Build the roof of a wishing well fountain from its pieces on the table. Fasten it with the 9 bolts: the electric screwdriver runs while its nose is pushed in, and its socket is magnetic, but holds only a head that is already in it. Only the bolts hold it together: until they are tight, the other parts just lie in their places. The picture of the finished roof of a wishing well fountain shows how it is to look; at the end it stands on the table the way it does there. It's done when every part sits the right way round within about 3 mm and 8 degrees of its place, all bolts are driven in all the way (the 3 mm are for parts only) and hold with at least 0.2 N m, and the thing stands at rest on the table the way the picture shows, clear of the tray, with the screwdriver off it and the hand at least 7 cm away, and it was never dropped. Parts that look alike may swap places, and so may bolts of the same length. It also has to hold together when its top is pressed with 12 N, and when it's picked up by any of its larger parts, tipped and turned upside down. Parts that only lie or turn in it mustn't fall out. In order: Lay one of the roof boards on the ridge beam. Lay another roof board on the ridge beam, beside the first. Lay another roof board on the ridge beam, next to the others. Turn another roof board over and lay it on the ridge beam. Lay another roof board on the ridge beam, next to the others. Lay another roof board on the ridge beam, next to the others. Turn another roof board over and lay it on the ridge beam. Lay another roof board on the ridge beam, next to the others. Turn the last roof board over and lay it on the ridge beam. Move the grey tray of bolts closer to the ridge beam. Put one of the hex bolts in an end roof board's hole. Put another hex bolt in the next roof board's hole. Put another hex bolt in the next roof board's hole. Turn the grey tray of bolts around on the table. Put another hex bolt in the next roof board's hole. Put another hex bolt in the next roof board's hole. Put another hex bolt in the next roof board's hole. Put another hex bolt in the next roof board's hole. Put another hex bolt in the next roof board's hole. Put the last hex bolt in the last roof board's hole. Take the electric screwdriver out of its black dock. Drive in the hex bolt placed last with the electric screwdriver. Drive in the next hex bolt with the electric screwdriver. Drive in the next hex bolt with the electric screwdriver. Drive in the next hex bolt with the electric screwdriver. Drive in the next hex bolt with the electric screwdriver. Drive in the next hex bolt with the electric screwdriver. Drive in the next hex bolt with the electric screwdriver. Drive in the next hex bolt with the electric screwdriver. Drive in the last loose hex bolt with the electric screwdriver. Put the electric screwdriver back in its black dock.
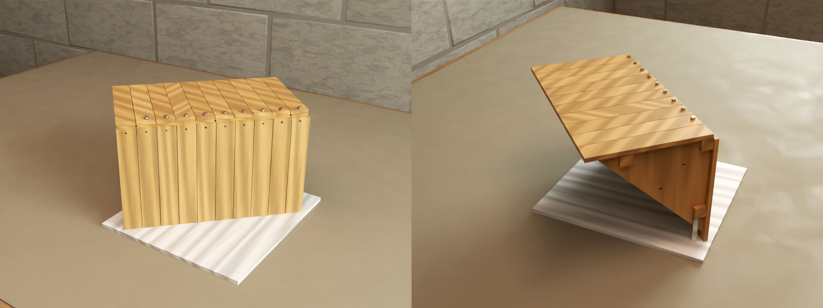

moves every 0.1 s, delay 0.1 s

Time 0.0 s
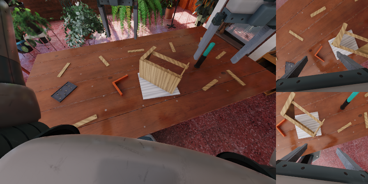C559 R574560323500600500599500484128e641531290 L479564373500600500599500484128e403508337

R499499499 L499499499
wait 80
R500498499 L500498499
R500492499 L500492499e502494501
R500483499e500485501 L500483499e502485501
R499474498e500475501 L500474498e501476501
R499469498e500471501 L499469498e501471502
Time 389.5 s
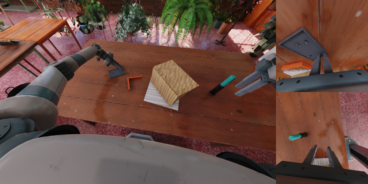C559 R627600311500600500449500414044e664542235 L463659415567574498503500600010e396589336

hold
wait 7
L500498498
L503489495
L508479491501501501500
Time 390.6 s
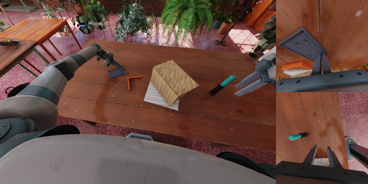C559 R627600311500600500449500414044e664542235 L463659415567574498503500600006e396589336

L517469482504505502500
L524466473507511504500
L532466465510519505500
L535469462514525507500
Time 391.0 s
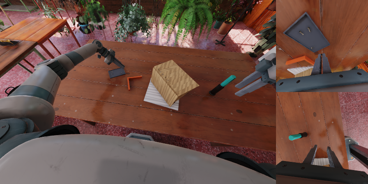C559 R627600311500600500449500414044e664542235 L470648407563577497514493599006e389584334

L537471461517530509500
L537473461519532509500e505480510
L537475462520534509500
L535477463521534509500
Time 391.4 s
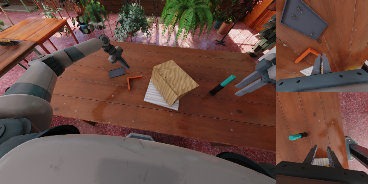C559 R627600311500600500449500414044e664542235 L483639394553585493549476584006e389577336

L534479465522534509500
L533481467523534508500
L532482468523534507500
L532483469523533506500
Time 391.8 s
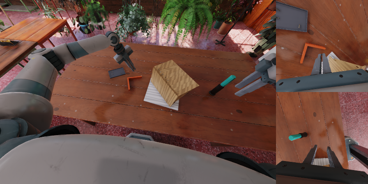C559 R627600311500600500449500414044e664542235 L493633383543590497577465554006e392573339

L532482470524533506500e517486511
L533482469524533505500
L534482469524533505500
L534483469524533504500
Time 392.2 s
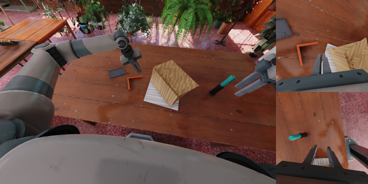C559 R627601311500600500449500414044e664542235 L506627372538592509592462503006e398569343

L536483469524533503500
L537483468524533503500
L540483467524533502500e528489512
L542482465524533501500
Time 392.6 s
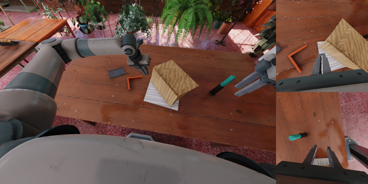C559 R627601311500600500449500414044e664542235 L519621361541589521585471457006e407565347

L545483463523533501500
L547482461522532500500
L546484461520529499500
L544486463517525499500
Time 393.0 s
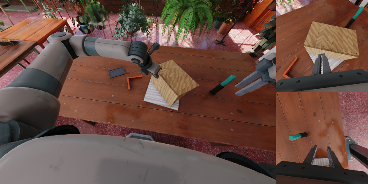C559 R627600311500600500449500414044e664542235 L533616350548584526565486426006e416562350

L538490468514520499500e537495506
L533494474510515499500
L525499481506509499500
L518503487
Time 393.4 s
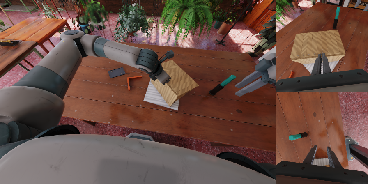C559 R627600311500600500449500414044e664542236 L546613339555579527546498411006e428561352

hold
L503501497
hold
hold
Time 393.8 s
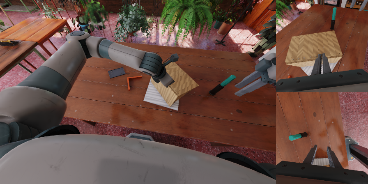C559 R627600311500600500449500414044e664542236 L549614337556578527544499410006e434562352

hold
hold
hold
L499499499
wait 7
L499501499
L499502499501500500500
L498503499
L498503499
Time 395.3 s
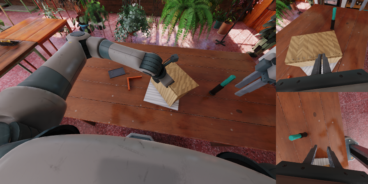C559 R627600311500600500449500414044e664542236 L549615337556578528544500410006e434563352

L498503499
L499502499
hold
L499501499
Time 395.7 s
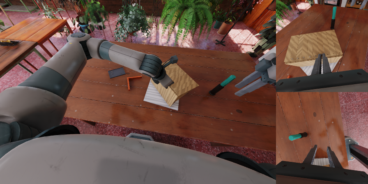C559 R627600311500600500449500414044e664542236 L549616337556578528544500410006e434564352

L499501499
L499501500
L499501500
L499501499
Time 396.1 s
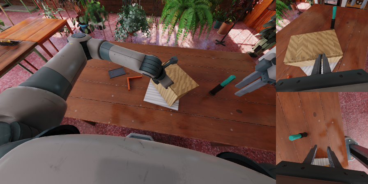C559 R627600311500600500449500414044e664542236 L549617337556578528544500410006e434564352

L499501499
L499502499
L499502499
L499502498
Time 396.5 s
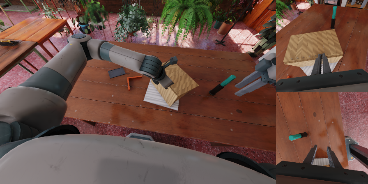C559 R627600311500600500449500414044e664542236 L549618337556578528544500410006e434565352

L499501498
hold
L499500499
hold
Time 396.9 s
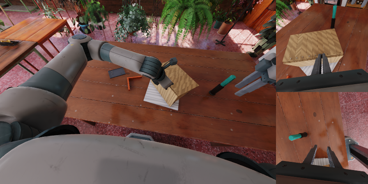C559 R627600311500600500449500414044e664542236 L549618337556578528545500410006e434565352

hold
hold
hold
hold
hold
hold
hold
hold
L499499499
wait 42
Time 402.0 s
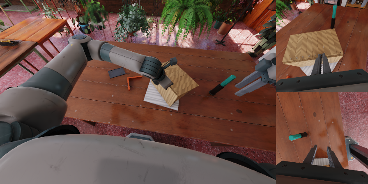C559 R627600311500600500449500414044e664542236 L549618337556578528545500410006e434565352

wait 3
L499499499500500500514
L499499499500500500506
hold
hold
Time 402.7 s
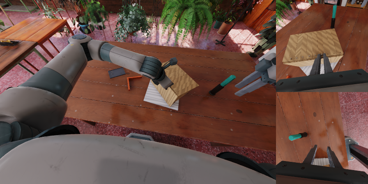C559 R627600311500600500449500414044e664542236 L549618337556578528545500410012e434565352

hold
L498498499
L498496499
L497493498
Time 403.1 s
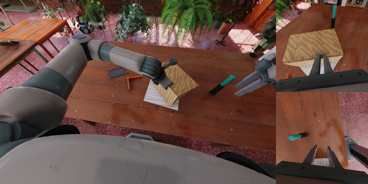C559 R627600311500600500449500414044e664542236 L549618337556578528545500410012e434565352

L496490498
L489491501500502501500
L481494507499504502500
L470501515497508506500e466480499
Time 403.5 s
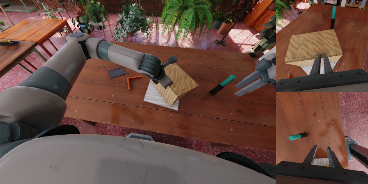C559 R627600311500600500449500414044e664542236 L547616337556578527543500410012e432563352

L460508522495514511512
L452514526494520517500
L447516529494525521500
L446517529495528523500
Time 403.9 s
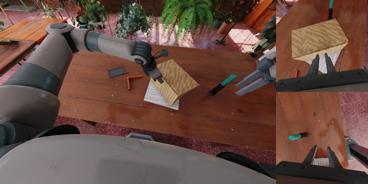C559 R627599311500600500449500414044e664542236 L534618345547587514527501404024e420554351

L446517529496530525500
L447518528498531526500
L448517528501531527500
L450517528504531527500e523485504
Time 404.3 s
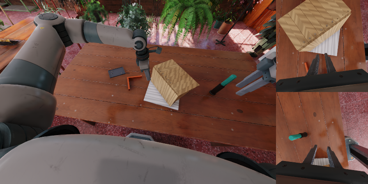C559 R627599311500600500449500414044e664542235 L516624356522597498492500400024e417546351

L451517529507532527500
L452517531510532527500
L453517532512532526500
L454516534515531524500e516490502
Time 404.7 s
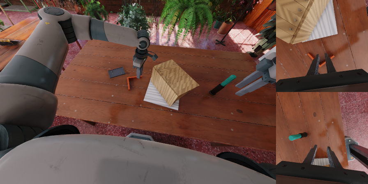C559 R627600311500600500449500414044e664542235 L500631366492600504456500410024e423542351

L455515534517531523500
L455516536519531521500
L456517538521532520500
L456519540522532517500
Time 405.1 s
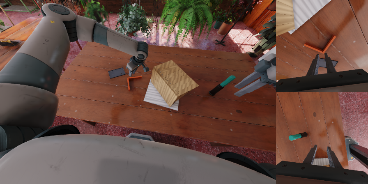C559 R627601311500600500449500414044e664542235 L483639381472590534423500436024e425541352

L457520541523531515500
L459521538522528511500e463531494
Re500502502 L462522534520525508500e450548489
L467522528516520506500e448553486
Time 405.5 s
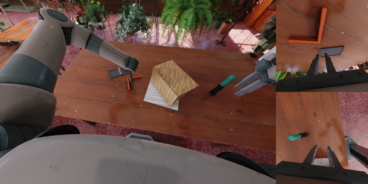C559 R627600311500600500449500414044e664542235 L469646394476574563406500465024e414548350

L472520523513515504500
L480520516509509502500
L488517510e485523493
Re500496502 L494512505502502500500
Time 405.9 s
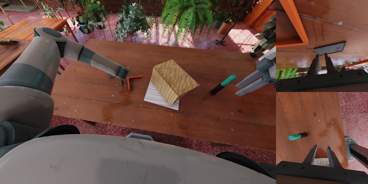C559 R627599311500600500449500414044e664542235 L462652401482565574403499477024e405557347

L497506502e495511496
hold
hold
hold
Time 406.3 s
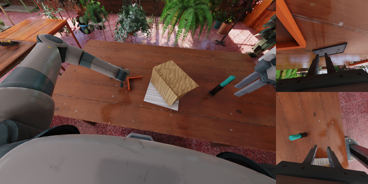C559 R627601311500600500449500414044e664542235 L461656402483565574402500478024e403563346

hold
hold
L499499499
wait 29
L499500499500500500488
L499501500
L499503501
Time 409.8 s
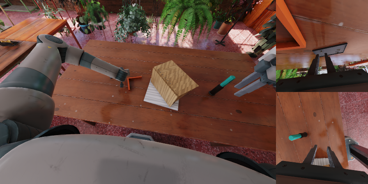C559 R627601311500600500449500414044e664542235 L461656402483565574402500478012e403563346

L499504501
L499505501
L498505501
L498505500
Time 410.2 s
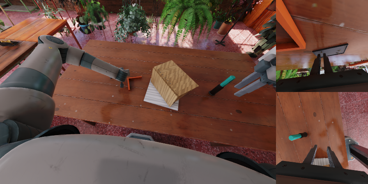C559 R627601311500600500449500414044e664542235 L461658403483565574402500478012e403564346

L499505499
L500504499
L500503499
L499502500
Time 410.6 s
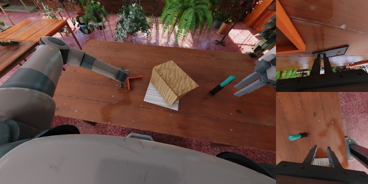C559 R627601311500600500449500414044e664542235 L461660403483565574402500478012e404566346

L499502500
L499499499
hold
hold
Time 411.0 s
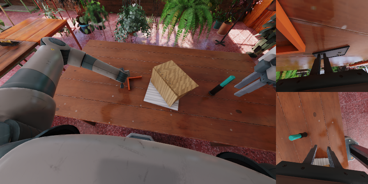C559 R627601311500600500449500414044e664542235 L461660403483565575402500478012e404566346

hold
hold
hold
L499499500500500500488
hold
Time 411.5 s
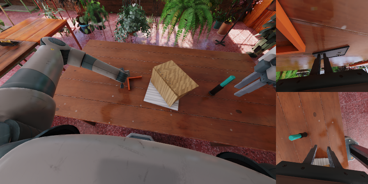C559 R627601311500600500449500414044e664542235 L461660403483565574402500478006e404566346

hold
hold
L499500499
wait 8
L500495498
L503486495
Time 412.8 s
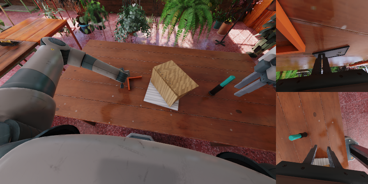C559 R627601311500600500449500414044e664542235 L461660403483564575402500478006e404566346

L510475490499498499500
L520467480495493498500
L529465472491487497500
L536466465486481495500
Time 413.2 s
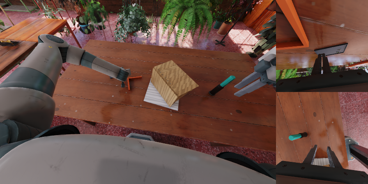C559 R627601311500600500449500414044e664542235 L465652398481567572403500474006e407561347

L540469460483476493500
L542470456481472490500e542488511
L543472454480469487500
L545474454479468485500
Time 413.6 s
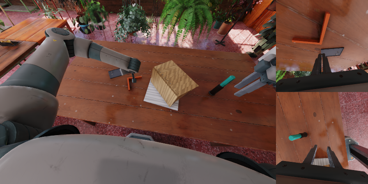C559 R627602311500600500449500414044e664542235 L476643387471579554412501452006e416558350

L546477455480467482500
L547477457482466480500
L548478458484466478500
L548479459486466477500e506510500
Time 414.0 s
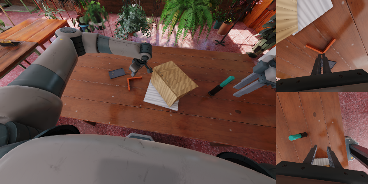C559 R627603311500600500449500414044e664543235 L494634370476595519441501419006e426560352

L549479460488467476500
L550479461491467475500
L552479462494467474500
L553479463496466473500
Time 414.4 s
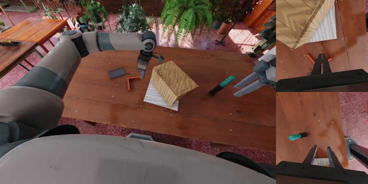C559 R627602311500600500449500414044e664542235 L509628358496600502473501404006e427562351

L553478464499467473500
L554478464501468474500
L554479465503471476500
L553481467504474479500
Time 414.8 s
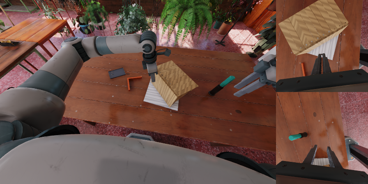C559 R627602311500600500449500414044e664542235 L527621346525597504512501401006e426568350

L549484470505478482500e536514500
L543488474505483486500
L534493478503488490500
L525499484
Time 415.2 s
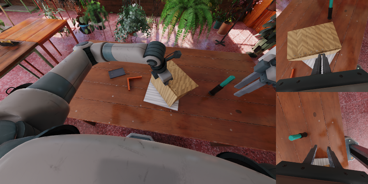C559 R627601311500600500449500414044e664542235 L544615335543589518539500408006e437573350

L516503490501497498500
L508503495501499499500
hold
L500499499
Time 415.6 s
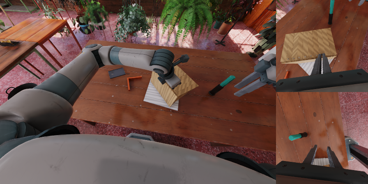C559 R627601311500600500449500414044e664542236 L552615331546586522545500411006e445575349

hold
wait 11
L499500499
L499501499
L499502500
